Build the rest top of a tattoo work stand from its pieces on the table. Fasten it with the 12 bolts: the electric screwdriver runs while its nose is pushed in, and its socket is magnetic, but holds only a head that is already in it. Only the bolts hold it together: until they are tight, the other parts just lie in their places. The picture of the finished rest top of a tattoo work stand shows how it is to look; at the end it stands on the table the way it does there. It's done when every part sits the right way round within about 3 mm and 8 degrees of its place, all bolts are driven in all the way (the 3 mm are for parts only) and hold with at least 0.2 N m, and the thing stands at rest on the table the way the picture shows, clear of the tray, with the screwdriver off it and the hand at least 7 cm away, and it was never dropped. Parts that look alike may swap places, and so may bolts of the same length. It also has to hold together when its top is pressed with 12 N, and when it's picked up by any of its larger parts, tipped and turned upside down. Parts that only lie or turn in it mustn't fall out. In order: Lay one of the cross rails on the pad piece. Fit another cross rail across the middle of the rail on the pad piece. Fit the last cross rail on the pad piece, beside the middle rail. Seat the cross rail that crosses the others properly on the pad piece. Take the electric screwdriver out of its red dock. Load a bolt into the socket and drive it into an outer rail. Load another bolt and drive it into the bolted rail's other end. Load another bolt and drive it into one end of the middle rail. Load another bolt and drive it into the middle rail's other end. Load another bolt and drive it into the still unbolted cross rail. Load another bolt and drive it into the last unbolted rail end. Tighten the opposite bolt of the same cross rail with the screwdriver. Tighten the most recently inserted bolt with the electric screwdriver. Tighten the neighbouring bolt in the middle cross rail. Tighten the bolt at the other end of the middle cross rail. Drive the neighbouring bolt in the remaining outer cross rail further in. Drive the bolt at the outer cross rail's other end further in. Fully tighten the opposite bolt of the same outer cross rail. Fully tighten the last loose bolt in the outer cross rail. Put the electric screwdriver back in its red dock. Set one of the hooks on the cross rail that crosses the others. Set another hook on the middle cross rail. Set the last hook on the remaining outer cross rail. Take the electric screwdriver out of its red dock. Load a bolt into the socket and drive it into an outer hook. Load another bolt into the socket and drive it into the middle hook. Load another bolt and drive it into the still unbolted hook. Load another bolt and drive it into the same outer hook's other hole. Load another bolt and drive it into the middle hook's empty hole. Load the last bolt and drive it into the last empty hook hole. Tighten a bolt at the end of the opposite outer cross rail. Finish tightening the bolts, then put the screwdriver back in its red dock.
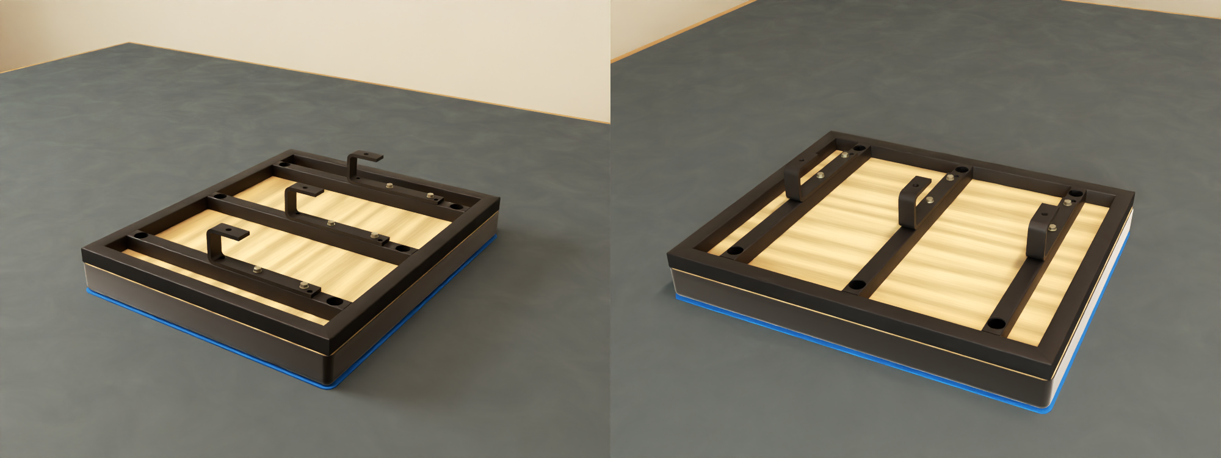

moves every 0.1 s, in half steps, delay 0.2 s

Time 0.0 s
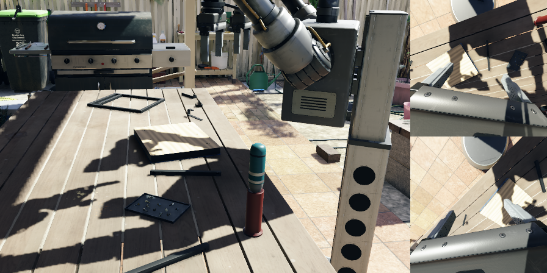C520 R534548621500600500465500406110e563478677 L506544549500600500465500406110e498471486

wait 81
E499500
E484500
E455500
E421500
E395500
E387500
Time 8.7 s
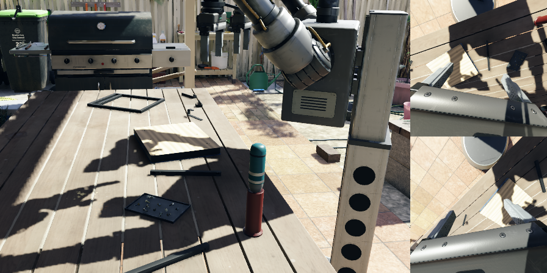C520 R534548621500600500465500406110e563478677 L506544549500600500465500406110e498471486

E399500
E429500
hold
hold
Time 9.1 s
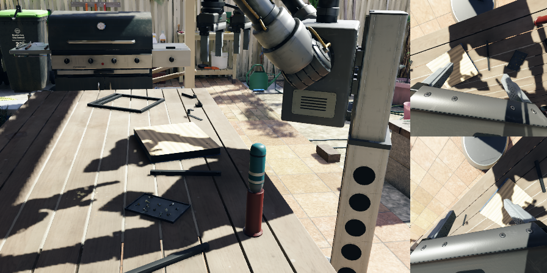C520 R534548621500600500465500406110e563478677 L506544549500600500465500406110e498471486

hold
hold
hold
hold
hold
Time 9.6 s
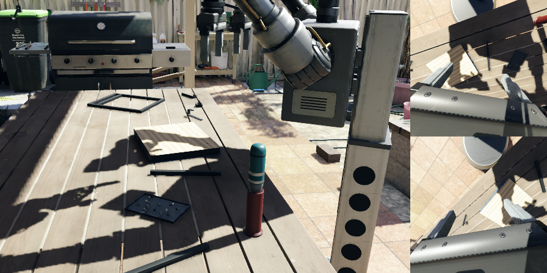C520 R534548621500600500465500406110e563478677 L506544549500600500465500406110e498471486

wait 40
B500500499
R504500502 L499500503 B499500493
R510500508500504500500 L500500512500504500500 B498500483
R518500517500508500500 L501500525500508500500 B497500470
R525500525500510500500 L503498536500510500500 B497500459
R530500528500510500500 L505498540500510500500 B496500449
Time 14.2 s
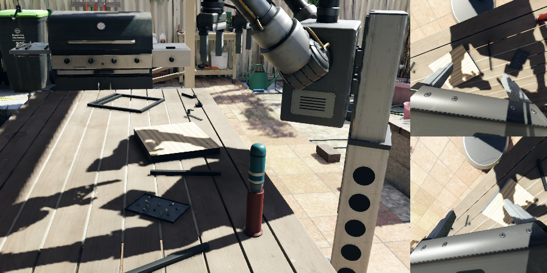C520 R539548625500600500458500409110e571478680 L506544555500600500459500409110e496471492

R532500524500510500500 L505500538500510500500 B494500440
R529498518500510500500 L507500532500510500500 B493500432
R527498514500508500500 L509500526501508502500 B493500426
R524498511500508500500 L508498523501508501500 B493501422
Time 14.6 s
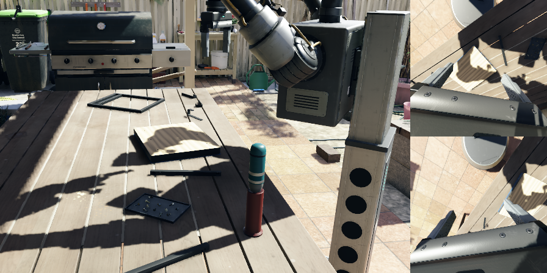C520 R557549637500600500441500419110e592479685 L510544574501600500441500419110e491470510

R519500507 L507500518 B493501420
R512500502500504500500 L505500512500504500500 B492501420
R506500499 B492501422
R499500497 L499500497500500500500 B493501425
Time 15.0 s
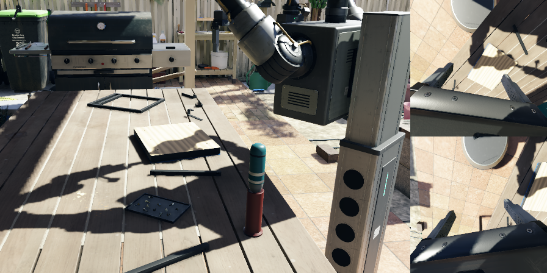C520 R588548645500600500419500441110e639480682 L525544600500600500419500441110e490470547

R495498497500498500500 L498500492 B494500430
R487500500500496500500 L492500489500496500500 B494500436
R480500500500494500500 L486500487500494500500 B494500444
R477500497500494500500 L483498483500494500500 B495500452
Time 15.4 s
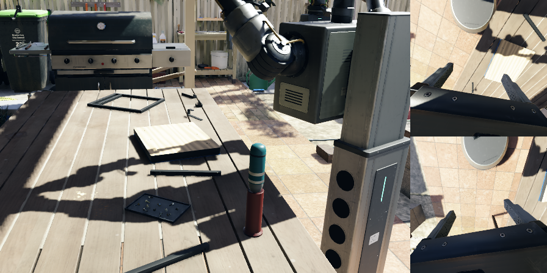C520 R607548645500600500410500457110e661480673 L537544612500600500410500457110e492470564

R472498496500492500500 L480498478500492500500 B497500463
R466500500500490500500 L476500476500490500500 B498500475
R460500501500490500500 L472502475500490500500 B499500487
R458500501500490500500 L470502473500490500500 B503500497
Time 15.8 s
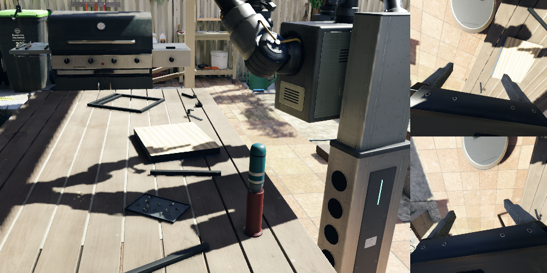C520 R616548643500600500406500465110e676479663 L543544616500600500407500464110e493471577

R463500501500490500500 L474500475500490500500 B511500500
R473500501500492500500 L480500482500492500500 B522500501
R484502506 L489502495 B533500501
R494504509500498500500 L495502505498498499500 B543500501
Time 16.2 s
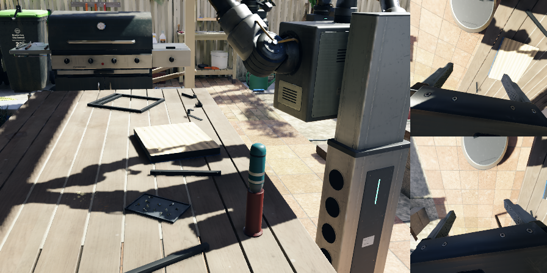C520 R608548646500600500409500459110e668479667 L537544615500600501409500459110e487471577

Re499494496 B552500501
B559500501
B565500500
B567500500
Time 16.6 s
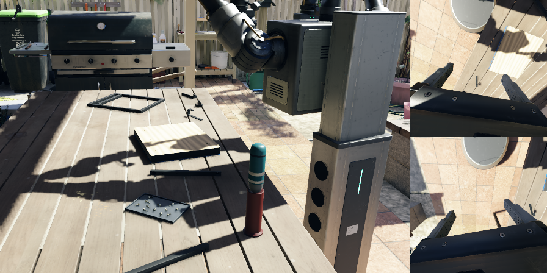C520 R600548663500600500409500458110e661478679 L529544631500600500409500458110e480472589

B570500500
B569500500
B566500500
B562500500
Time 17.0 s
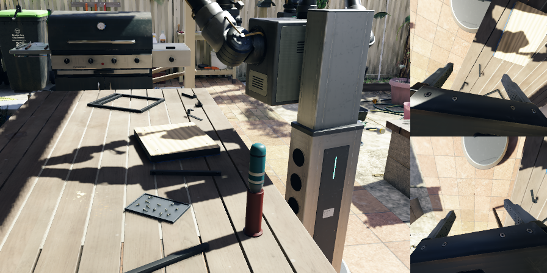C520 R586549692500600500409500458110e646478711 L516544661500600500409500458110e465471621

B555500500
B547500500
R503498495500500500500 L503498495 B539500500
B529500500
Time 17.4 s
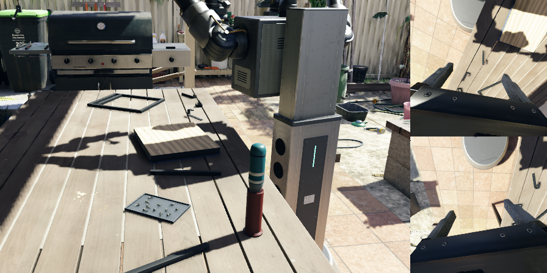C520 R576549714500600500409500458110e636478733 L505544682500600500409500458110e456472643

B517500500
B506500501
R500496494 L501498490 B502500505
R493496494502498501500 L497498487502498501500 B502500513
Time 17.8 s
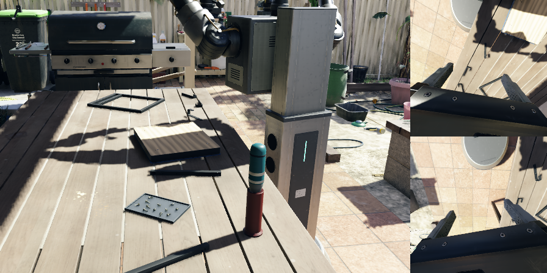C520 R573549722500600500409500458110e633478740 L502545690500600500409500458110e452472651

R482500499500494500500 L487500486500494500500e491498481 B504500522
R472502503500492500500 L481502486500492500500 B506500530
R469502499500492500500 L479502481500492500500 B509501538
R472500495500492500500 L484500478500492500500 B510501545
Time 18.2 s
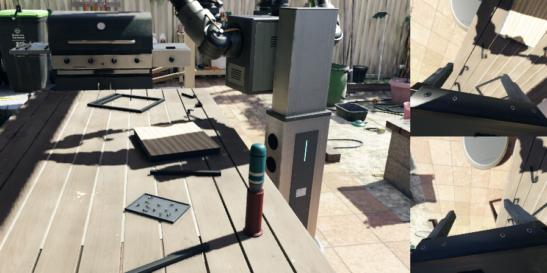C520 R564548722500600500413500450110e623478745 L496544684500600500413500450110e449471642

R475498493500492500500 L485498477500492500500 B511501551
R476498495500494500500 L489498478500494500500 B513501558
R478500495500494500500 L489500480500494500500 B515501564
R479500494500494500500 L489500481500494500500 B516501569
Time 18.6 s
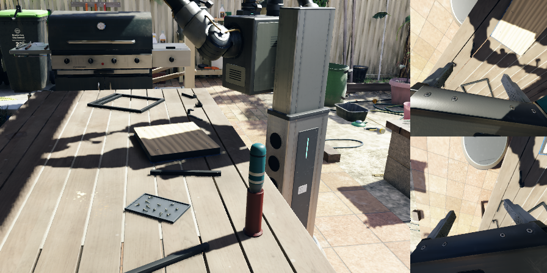C520 R543548722500600500425500434110e597477753 L484544672499600500425500434110e443472623

R481500494500494500500 L492500482498494499500 B517501574
R484500492500494500500 L496500481500494500500 B518502579
R487500491 L497500483500494500500 B518502582
R489500491500496500500 L499500486 B519502583
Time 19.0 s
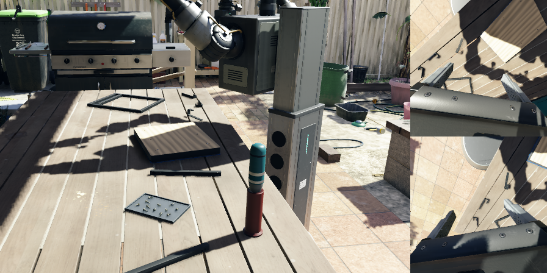C520 R519548719500600500441500419110e571477759 L473544656500600500441500419110e441473604

R493498493 L501500490 B519502584
R496500496 L500500494500498500500 B519502585
B519502584
B519502583
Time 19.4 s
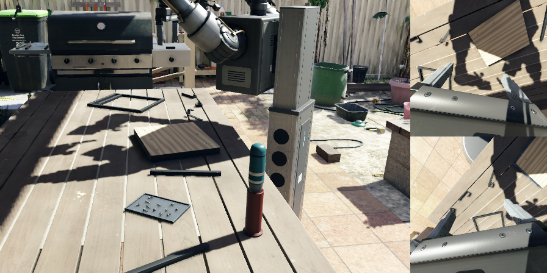C520 R491548707500600500465500406110e532477759 L464544635500600500465500406110e446473576

B518502580
R502498503 L499500503500502500500 B518502578
R505498506 L499500507 B517502575
R506500508501502502500 L499500509500504500500 B516502572
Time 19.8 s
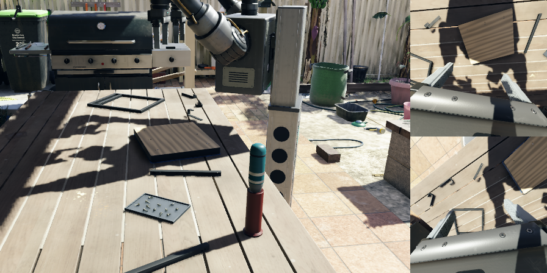C520 R467548689500600500492500400110e488477748 L460544612500600500492500400110e461473548

R506500511500504500500 L497500510 B515502567
R508500512500504500500 L497498511500504500500 B514501561
R508500515500506500500 L493498514500504500500 B512501554
R508500519500506500500 L491498518500506500500 B511501549
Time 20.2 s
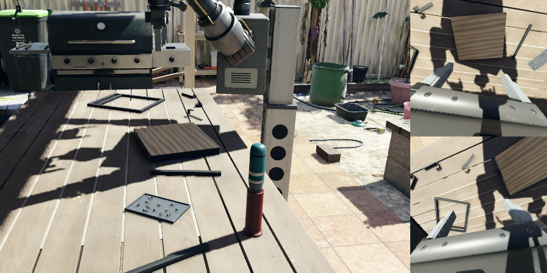C520 R454548674500600500510500400110e463477736 L461544597500600500510500401110e474473534

R507498519500506500500 L491500518500506500500 B509501541
R507498521500506500500 L490500519500508500500 B507501534
R506500523500508500500 L488500521500508500500 B505501526
R508500525500508500500 L488498523500508500500 B504501518
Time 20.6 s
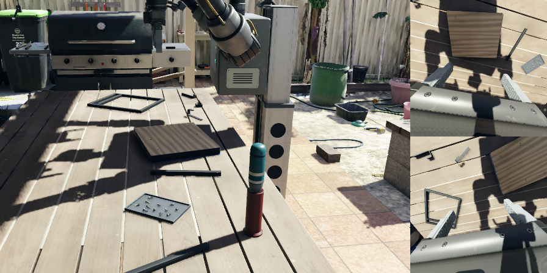C520 R447548666500600500518500402110e449477729 L461544589500600500518500402110e481473529

R508500528500508500500 L487500523500508500500 B502501510
R507500528500508500500 L487500523500508500500
R507500524500506500500 L489500520500506502500e493492520
R507498516500504500500 L493498514500504502500
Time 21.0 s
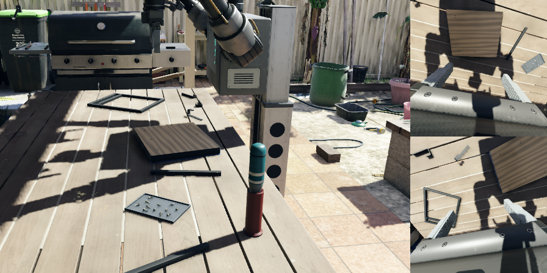C520 R447549668500600500515500401110e446478730 L459544591501600500516500401110e481472531

R504498508 L496498508500502500500
R502500502 L498500502
L498502500
L498500500
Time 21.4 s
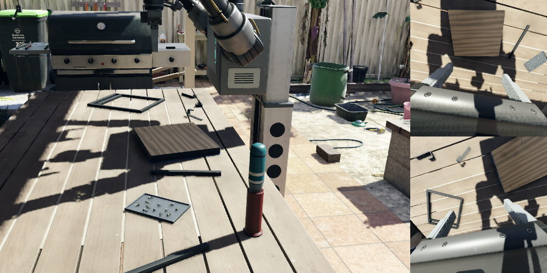C520 R448548670500600500514500401110e446478733 L458544593500600500514500401110e481471534

R500500502500502500500
hold
hold
B500500500
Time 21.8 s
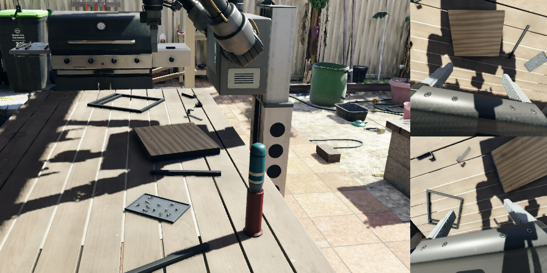C520 R448548670500600500513500401110e446478733 L457544593500600500514500401110e480471534

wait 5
R498502502500502500500
R492508510500506500500e504500510
R481516523500514500460e509500522
R467526537500526500500e515500535
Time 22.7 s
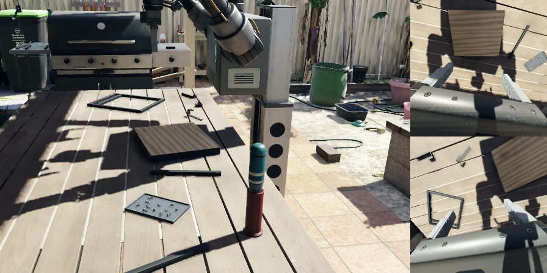C520 R447549670500600500512500401110e446478733 L457544593500600500514500401110e481471534

R454538550500536500500e520502543
R442548562500544500500e524500547
R437552569500546500500e524500543
R435552571500548500500e514514543
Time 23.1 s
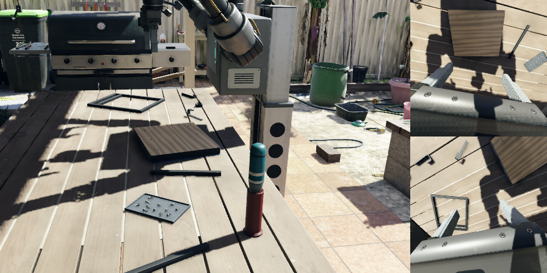C520 R440555678500600500493500400086e449479739 L457544593500600500514500401110e480471534

R435554573500550502500
R435556573500550502500
R435556573500550502500
R433558571500550500500
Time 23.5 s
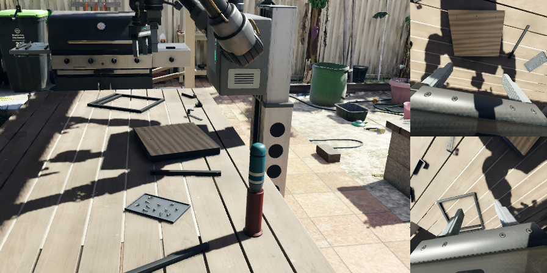C520 R426567694501600500457500410070e450484750 L457544593500600500514500401110e481471534

R433558571502550500500e487546531
R435558571502550502500
R435558571502550502500
R437560571500550502500
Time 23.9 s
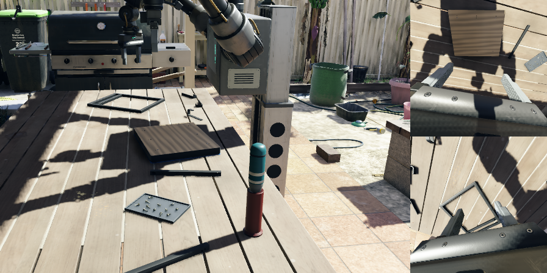C520 R414577706501600500432500426070e448492755 L457544593500600500514500401110e481471534

R435560571500548502500
R435562571500550502500
R435562569500550500500
R435562569502550500500
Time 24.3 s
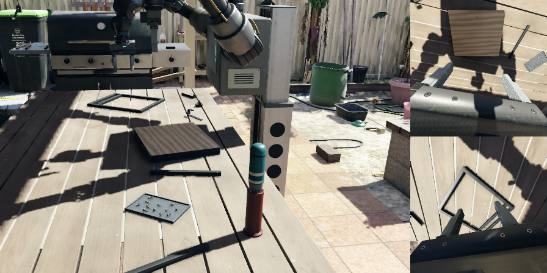C520 R400590722501600499410500457070e445504760 L457544593500600500514500401110e481471534

R435562571502548502500
R433564571500550502500
R435564571500550502500
R433566571500550502500
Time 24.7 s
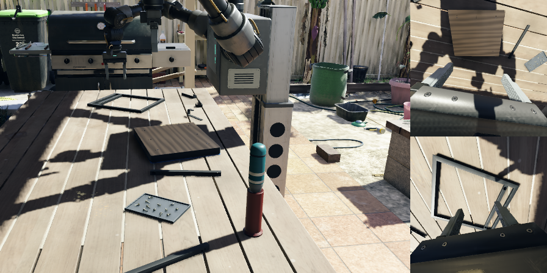C520 R389601734501600500401501485070e442511760 L457544593500600500514500401110e481471534

R435564567502548502500
R440558558500544502500
R450548548500536502500e466564457
R465534535500526502500
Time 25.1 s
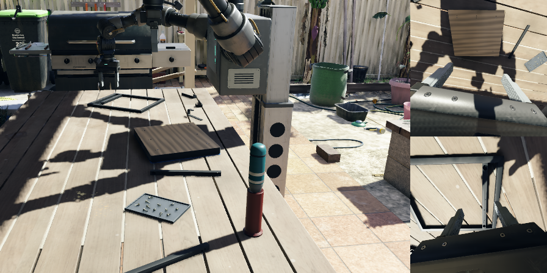C520 R375615749501600500402501522070e433525753 L457544593500600500514500401110e481471534

R479522519500516502500
R488508506
R496504500500502500500
hold
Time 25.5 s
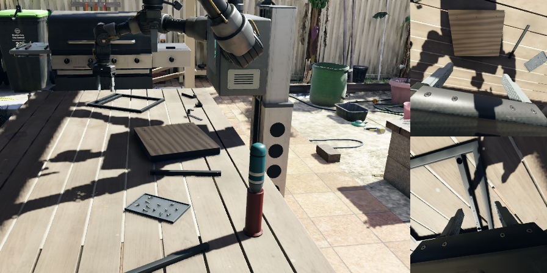C520 R370620755500600500406500534070e430532748 L457544593500600500514500401110e481471534

R500500500
hold
hold
hold
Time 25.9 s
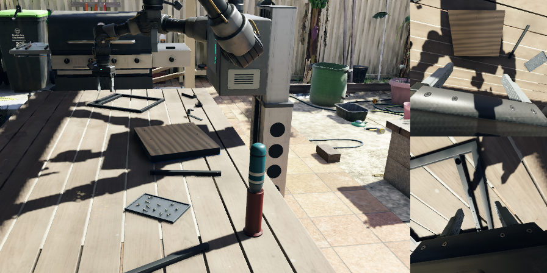C520 R370621755500600500406500534070e429533747 L457544593500600500514500401110e481471534

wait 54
R500500500500500500521
R502506500
R504514500502500502500
R504528502502502504500
R504540504502502504500
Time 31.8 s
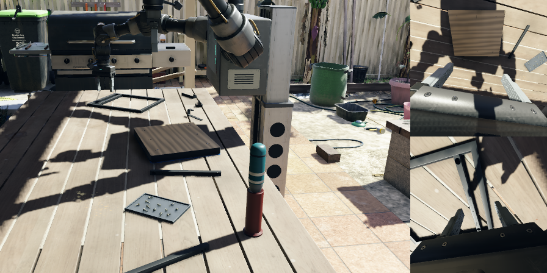C520 R370621755500600500406500534070e429533747 L457544593500600500514500401110e481471534

R504546504
R502546502
R500536500
R500526500
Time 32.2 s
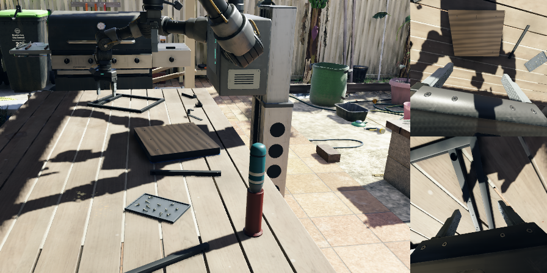C520 R371629755498600501406498535091e430538749 L457544593500600500514500401110e481471534

R502514500
hold
R500502500500500502460
R500502500500500502460
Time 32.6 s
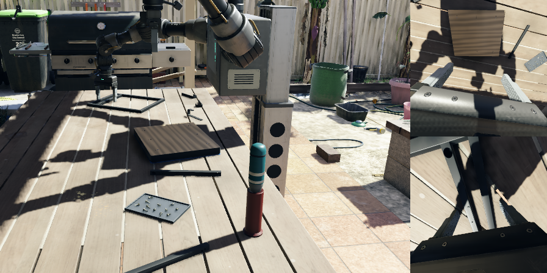C520 R371633755498600501406498535091e430540749 L457544593500600500514500401110e481471534

R498502500500500502460
R498502500500500500460
R496502500500500500460
R500502500500500500490
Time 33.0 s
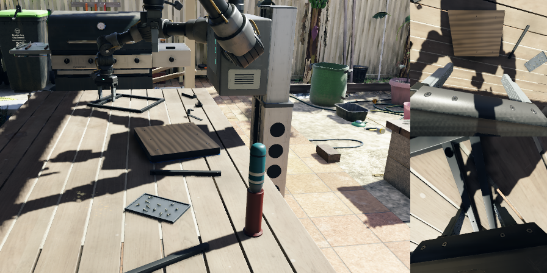C520 R371633755498600501406498535060e431540750 L458544593500600500514500401110e481471534

R500502500500500500490
R500502500500500500490
hold
hold
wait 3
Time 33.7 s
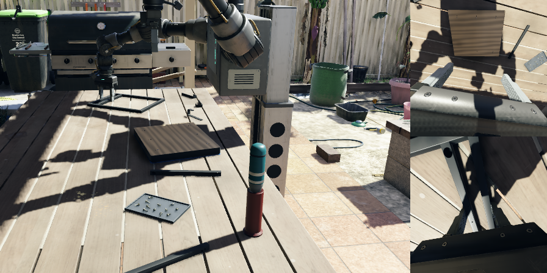C520 R371633755498600501406498535053e430540749 L457544593500600500514500401110e481471534

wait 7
R500500500
R500498500
R500492500
R500484500
R500472500
R500462498
R504452498
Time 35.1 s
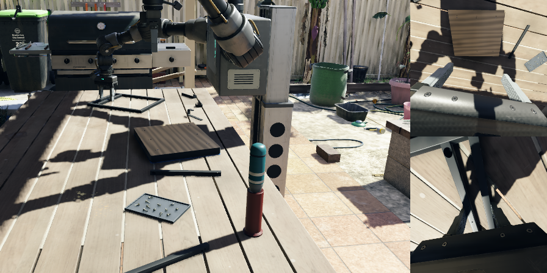C520 R371632755497600501406496535053e431538751 L457544593500600500514500401110e481471534

R504446498500500494500
R504442498
R504442498
R504442498
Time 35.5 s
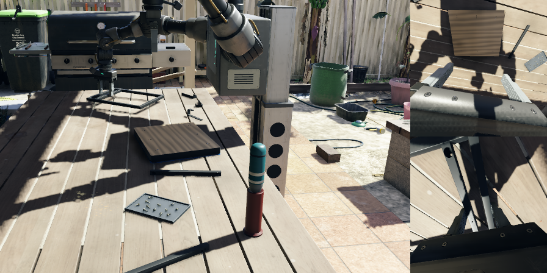C520 R371624755497600502406497535053e431532751 L457544593500600500514500401110e481471534

R506444494498502496500
R510448488
R515456477498504498500
R527464469500506498500
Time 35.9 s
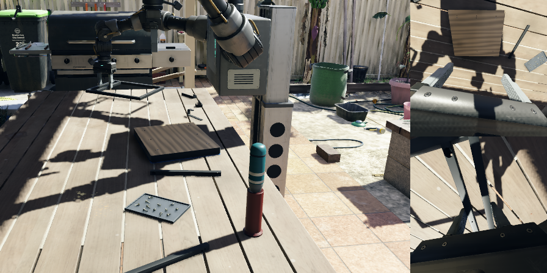C520 R371614755497600502407497535053e432527752 L457544593500600500514500401110e481471534

R536472457498508496500
R546480446498510494500
R553488434498512494500
R557494428498514494500e515488519
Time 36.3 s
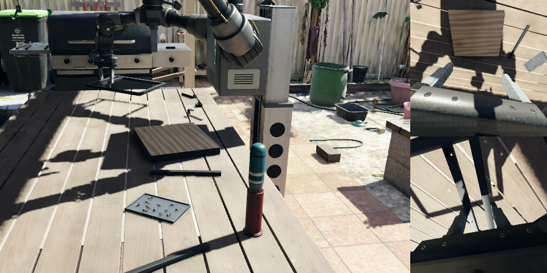C520 R376607748497600502409496540053e437522757 L457544593500600500514500401110e481471534

R561496423496512494500e511486514
R563498423496512494500
R563500423498512494500
R561500421498514494500e498486490
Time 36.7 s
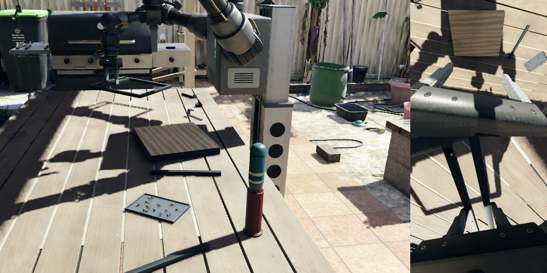C520 R386606734497600502413497550053e440520761 L457544593500600500514500401110e480471533

R561500419498514494500e495478482
R561498419498514494500
R561496421498512494500
R561498423496512494500e485494477
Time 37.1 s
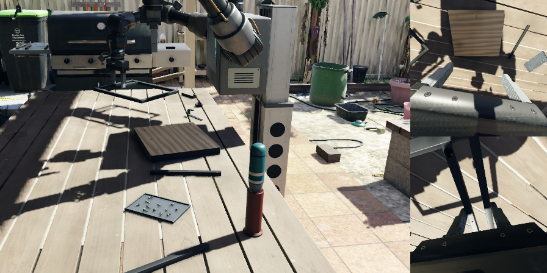C520 R398607719497600502420497559053e439517758 L457544593500600500514500401110e481471534

R561500421496512494500
R559498422496512496500
R561498419496512496500
R561498421498512494500
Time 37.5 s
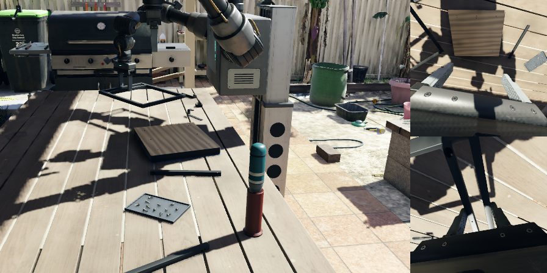C520 R409607705498600502426497567053e435516753 L457544593500600500514500401110e481471534

R561498423498512494500e474492445
R559498424496514494500
R559498422496514496500
R559498422496512496500
